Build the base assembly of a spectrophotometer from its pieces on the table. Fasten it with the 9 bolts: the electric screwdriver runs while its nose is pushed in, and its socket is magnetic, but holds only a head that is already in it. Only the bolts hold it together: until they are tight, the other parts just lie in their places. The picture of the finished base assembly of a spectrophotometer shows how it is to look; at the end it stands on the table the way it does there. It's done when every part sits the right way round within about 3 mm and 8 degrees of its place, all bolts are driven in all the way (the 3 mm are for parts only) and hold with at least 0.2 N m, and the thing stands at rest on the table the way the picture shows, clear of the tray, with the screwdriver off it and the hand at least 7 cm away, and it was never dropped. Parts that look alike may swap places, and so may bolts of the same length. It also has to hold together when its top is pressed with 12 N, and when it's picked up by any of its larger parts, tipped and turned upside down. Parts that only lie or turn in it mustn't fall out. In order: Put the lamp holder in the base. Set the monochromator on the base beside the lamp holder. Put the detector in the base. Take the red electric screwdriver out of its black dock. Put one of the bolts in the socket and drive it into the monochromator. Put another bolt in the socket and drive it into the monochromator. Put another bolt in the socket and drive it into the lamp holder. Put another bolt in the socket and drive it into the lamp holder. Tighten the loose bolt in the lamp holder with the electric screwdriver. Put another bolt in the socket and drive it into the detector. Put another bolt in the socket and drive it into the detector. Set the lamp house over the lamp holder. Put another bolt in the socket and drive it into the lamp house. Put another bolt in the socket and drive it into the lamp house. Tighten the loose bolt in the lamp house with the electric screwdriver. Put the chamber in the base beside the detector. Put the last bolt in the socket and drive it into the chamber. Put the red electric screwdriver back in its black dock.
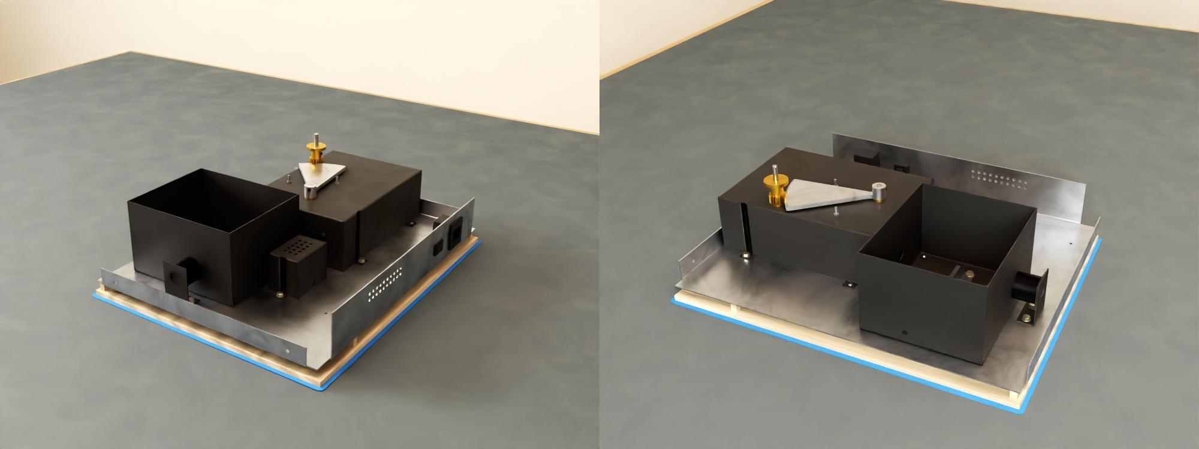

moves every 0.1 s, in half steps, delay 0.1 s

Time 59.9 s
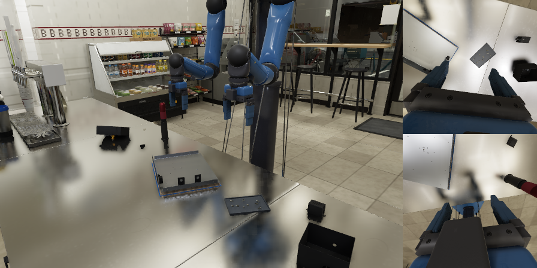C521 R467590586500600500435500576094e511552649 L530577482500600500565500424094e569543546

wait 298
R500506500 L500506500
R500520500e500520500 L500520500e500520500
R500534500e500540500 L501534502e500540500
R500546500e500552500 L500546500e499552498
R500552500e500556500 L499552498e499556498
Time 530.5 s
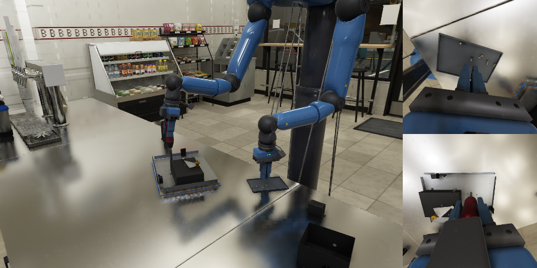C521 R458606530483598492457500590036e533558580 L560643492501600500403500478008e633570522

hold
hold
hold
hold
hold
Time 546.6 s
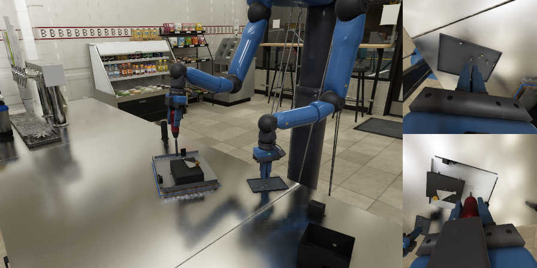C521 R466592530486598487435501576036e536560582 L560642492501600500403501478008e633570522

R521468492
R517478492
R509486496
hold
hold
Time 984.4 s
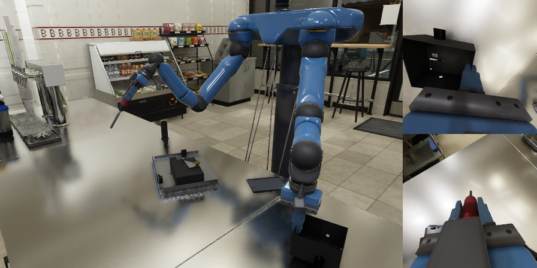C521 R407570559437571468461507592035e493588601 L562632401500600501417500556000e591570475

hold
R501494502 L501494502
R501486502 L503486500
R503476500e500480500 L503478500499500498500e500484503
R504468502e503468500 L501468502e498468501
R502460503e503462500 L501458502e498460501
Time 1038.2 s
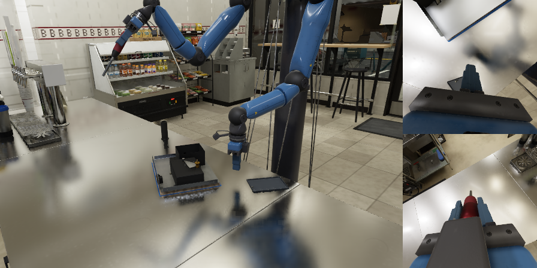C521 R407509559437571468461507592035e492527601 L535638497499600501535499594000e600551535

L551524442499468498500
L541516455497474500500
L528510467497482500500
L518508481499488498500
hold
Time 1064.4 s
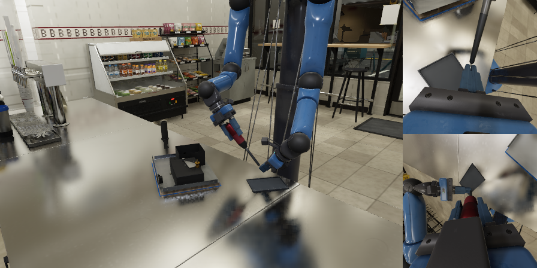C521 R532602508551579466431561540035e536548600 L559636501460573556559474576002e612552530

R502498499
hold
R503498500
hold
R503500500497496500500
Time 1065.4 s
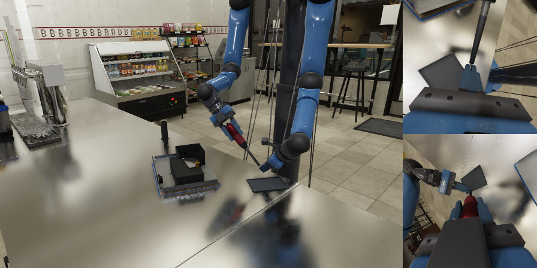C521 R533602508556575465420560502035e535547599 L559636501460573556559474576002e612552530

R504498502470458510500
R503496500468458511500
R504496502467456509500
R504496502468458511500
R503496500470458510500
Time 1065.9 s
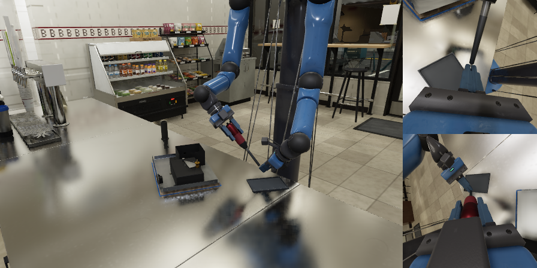C521 R534602508562571467423547457035e534547598 L559636501460573556559474576002e612552530

R501498502469458508500
R502498503473464507500
R501498502496494501500
R500498500516522495500
R500500500521528494500
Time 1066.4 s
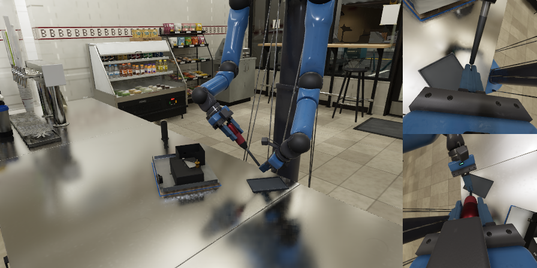C521 R534602508565569469433535435035e532545595 L559636501460572556559474576002e612552530

R500498500515520494500
R500498500503504498500
R501498502494494502500
R501498502496494501500
hold
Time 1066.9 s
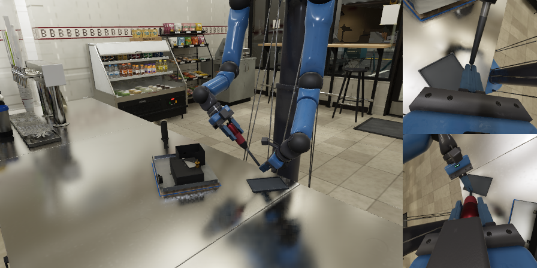C521 R534602508564570468428539443035e533546597 L559636501460572556559474576001e612552530

hold
hold
hold
L500500500500500500515
hold
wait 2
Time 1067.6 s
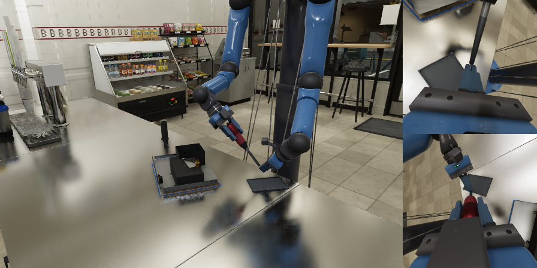C521 R534602508564570468428539443035e533546597 L559636501460572556559474576001e612552530

hold
hold
hold
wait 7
R498496501
R496494501
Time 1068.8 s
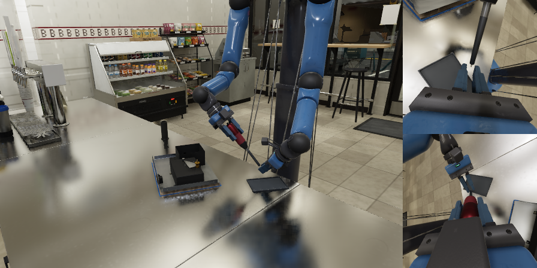C521 R534602508564570468428540443035e533546596 L559637501460572556559474576016e612552530

R494490502
R492486503
R491484504
R489482506
R491486504
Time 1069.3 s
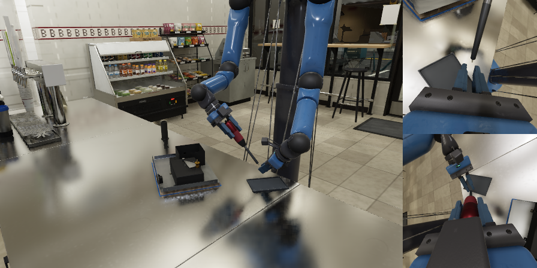C521 R532599509564570468428540443035e532546597 L559637501460572556559474576016e612552530

R494490502
hold
hold
R500496500
hold
hold
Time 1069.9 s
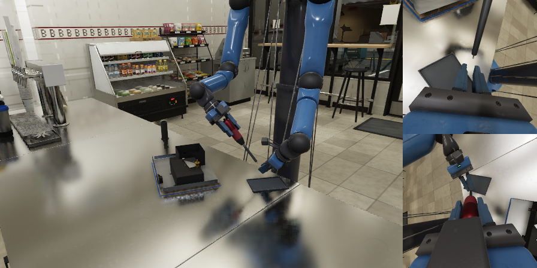C521 R531597509564570468428540443035e532546597 L559637501460572556559474576016e612552530

hold
hold
hold
hold
hold
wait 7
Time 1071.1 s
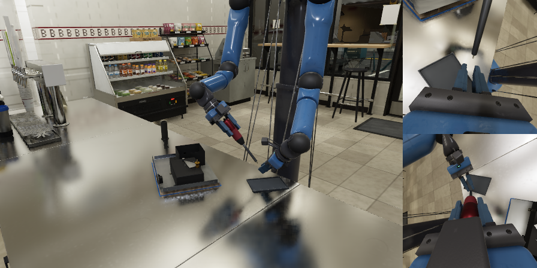C521 R531597509564570468428540443035e532546597 L559637501460572556559474576016e612552530

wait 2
R498496501
R494490505
R485482506501502502500
R473476510506506505500
R459470518512514509500
R442466526516522511500
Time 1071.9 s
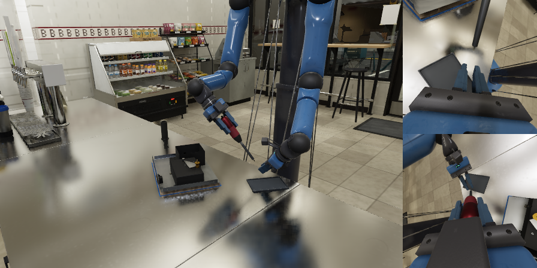C521 R526593511561573469425539447035e531546598 L559637501460572556559474576016e612552530

R428466531521528514500
R419468535526534518500
R413470540528542521500
R408474541528546521500
R407480542526550521500
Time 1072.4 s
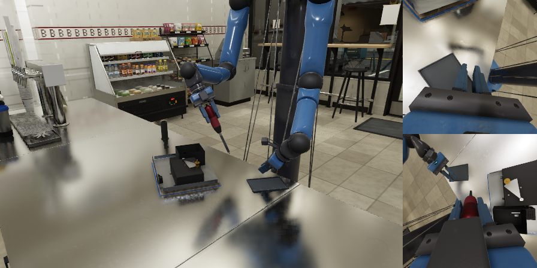C521 R504585521537589471407533483035e529547601 L559636501460572556559474576016e612552530

R406484545524552522500
R409488545522554523500
R411494541519554523500
R420504537516550521500
R434516532512542516500
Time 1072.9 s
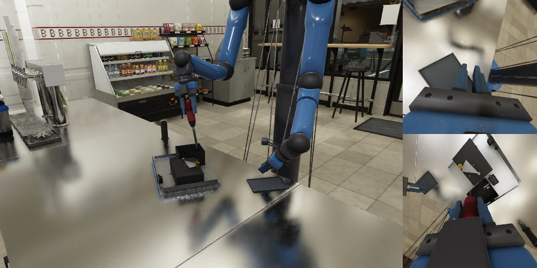C521 R479583532505598480407511536035e527546602 L559636501460572556559474576016e612552530

R451528524510532513500
R466540518506522511500
R481550512503514508500
R494552505
R500548500500502500500
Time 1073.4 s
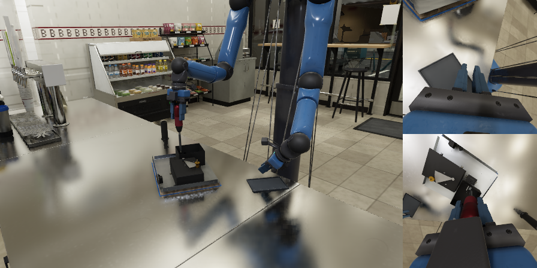C521 R469592537491599487418500557035e527547604 L559637501460572556559474576016e612552530

R502538499
R502526499
R502514499
R501506502
R501500502
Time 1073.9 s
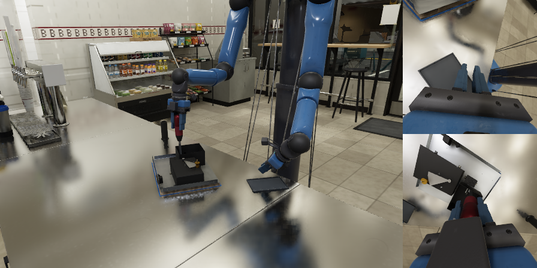C521 R469602537491599487418500557035e527547604 L559637501460572556559474576016e612552530

hold
hold
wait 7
R500498500
hold
hold
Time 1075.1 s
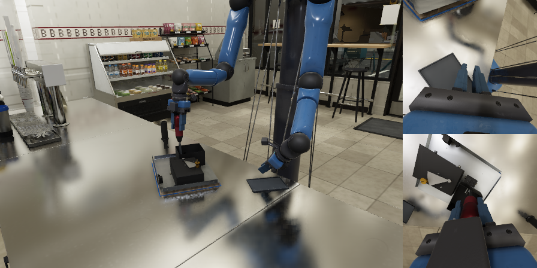C521 R469603537491599487418500557035e527547604 L559637501460572556559474576016e612552530

hold
hold
hold
hold
hold
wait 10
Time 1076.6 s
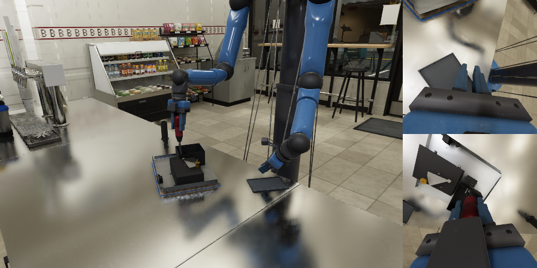C521 R469603537491599487418500557035e527547604 L559637501460572556559474576016e612552530

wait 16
R500498500
R499498498
R500500497
R502502499
R502502499
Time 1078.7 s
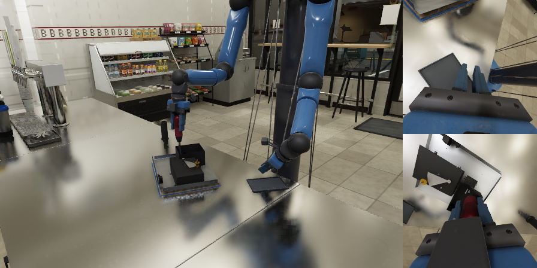C521 R469603537491599487418500557035e527547604 L559637501460572556559474576016e612552530

R502500499
R502500499
R501502502
R501504502
R501504502
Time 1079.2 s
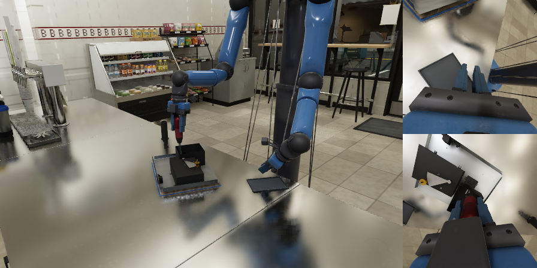C521 R469604536491599487418500557035e527547604 L559637501460572556559474576016e612552530

hold
hold
hold
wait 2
R500502500
hold
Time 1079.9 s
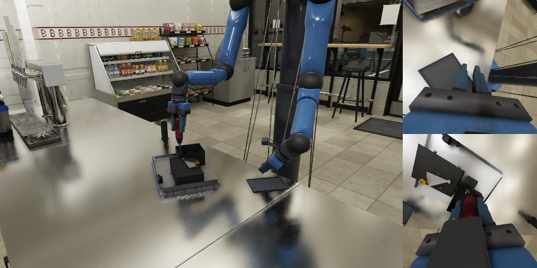C521 R469604537491599487418500557035e527547604 L559636501460572556559474576016e612552530

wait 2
R500498500
R500494500
R500492500
hold
R500492500 L501500502
R500494500
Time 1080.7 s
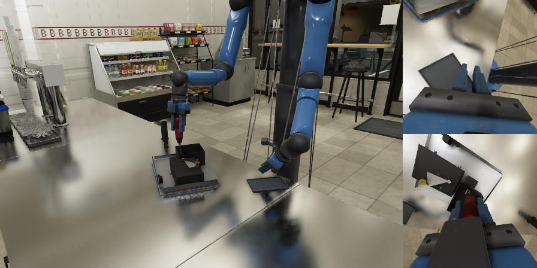C521 R469604537491599487418500557035e527547604 L559637501460572556559474576016e612552530

hold
hold
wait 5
R500500500
R500502500
R500502500
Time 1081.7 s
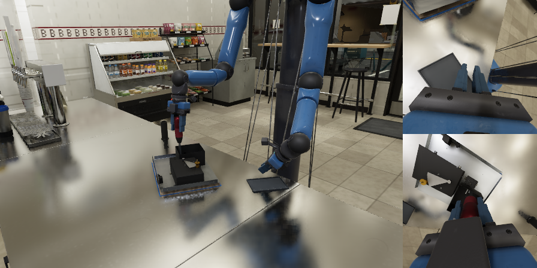C521 R469604536491599487418500557035e527547604 L559637501460572556559474576016e612552530

R500504500
hold
hold
hold
hold
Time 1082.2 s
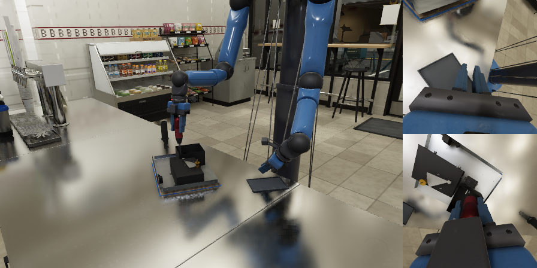C521 R469604536491599487418500557035e527547603 L559637501460572556559474576016e612552530

hold
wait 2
R501500502
R503496500
R502494499
R500492500
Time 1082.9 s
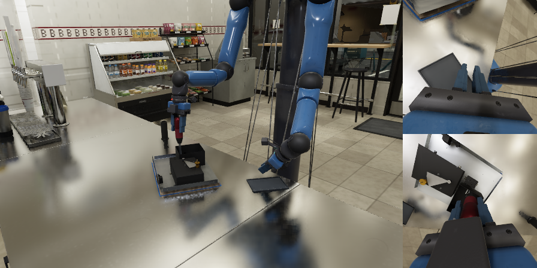C521 R469604536491599487418500557035e527547604 L559637501460572556559474576016e612552530

R500492500
hold
hold
hold
R500496500
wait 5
R501500502
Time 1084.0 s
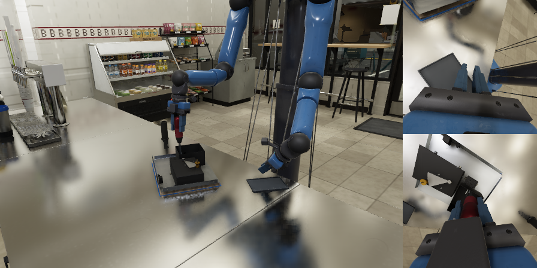C521 R469604536491599487418500557035e527547604 L559637501460572556559474576016e612552530

R503504500
R503504500
R500502500
hold
hold
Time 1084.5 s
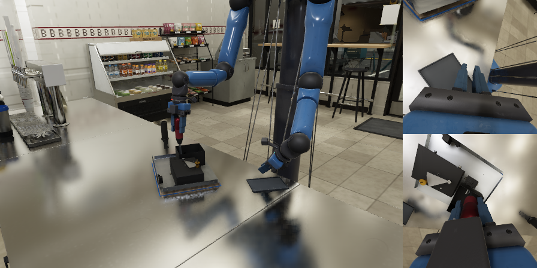C521 R469605536492599487418501557035e527547604 L559637501460572556559474576016e612552530

R501496502501500502500
hold
hold
hold
hold
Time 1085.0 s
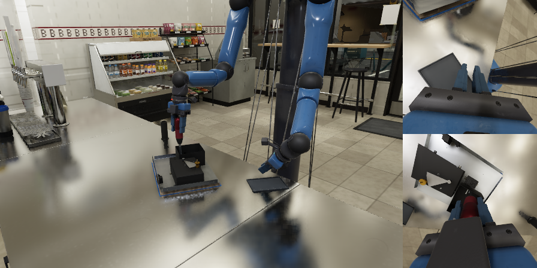C521 R469605536491599487418500557035e527547604 L559637501460572556559474576016e612552530

hold
R501500502
R501502502
R501502502
R501504502
R500504503
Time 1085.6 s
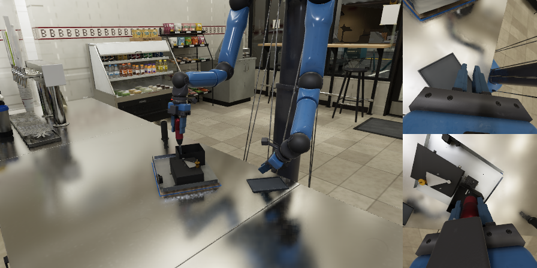C521 R469606536491599487418500557035e527547604 L559637501460572556559474576016e612552530

R500506503
R500510503
R500510500
hold
hold
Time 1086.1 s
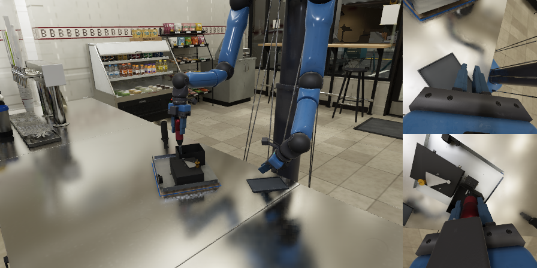C521 R469606536491599487418500557035e527547603 L559637501460572556559474576016e612552530

hold
R500508503
hold
hold
hold
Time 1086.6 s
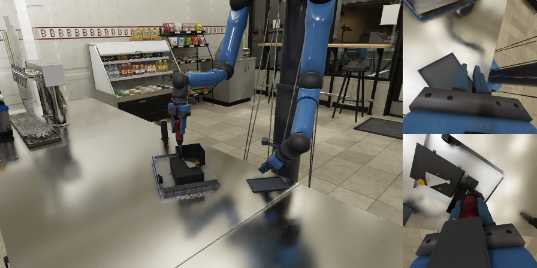C521 R469607536491599487418500557035e527547604 L559637501460572556559474576016e612552530

hold
R498508501
hold
hold
hold
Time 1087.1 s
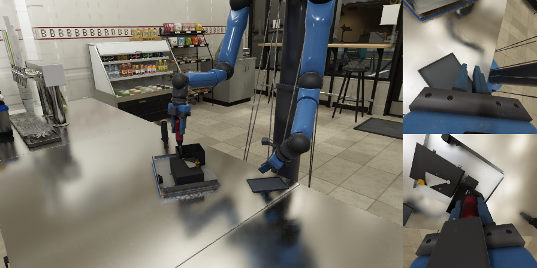C521 R469607536492599487418500557035e527547603 L559637501460572556559474576016e612552530

hold
hold
R500508503
hold
hold
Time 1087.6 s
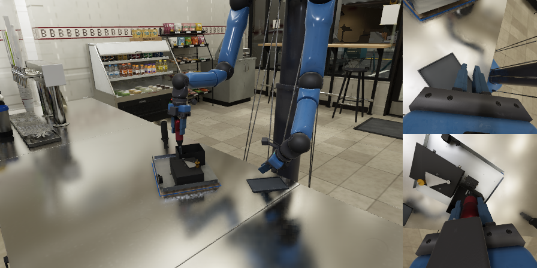C521 R469607536491599487418500557035e527547603 L559637501460572556559474576016e612552530

hold
hold
R500508503
hold
hold
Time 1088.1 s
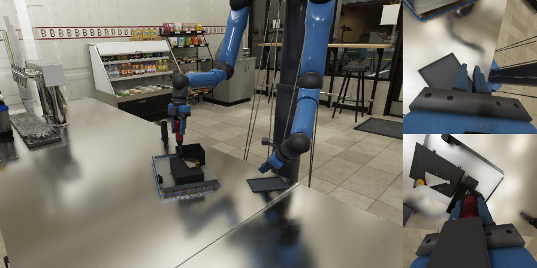C521 R469607536491599487418500557035e527547604 L559637501460572556559474576016e612552530

hold
hold
hold
R498508501
R498506501
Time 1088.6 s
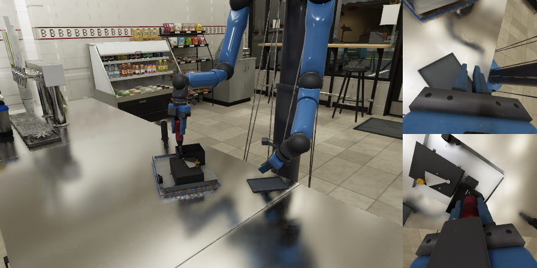C521 R469607536491599487418500557035e527547604 L559637501460572556559474576016e612552530

hold
hold
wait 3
R498502501
R498496501
R498496501
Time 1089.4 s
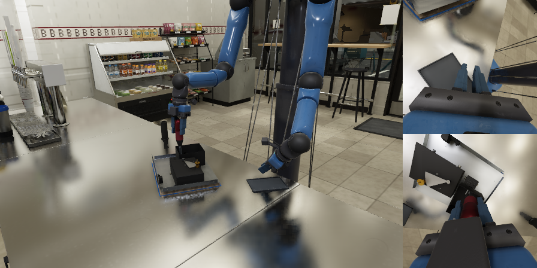C521 R469607536492599487418500557035e527547603 L559637501460572556559474576016e612552530

hold
hold
R501498502
hold
hold
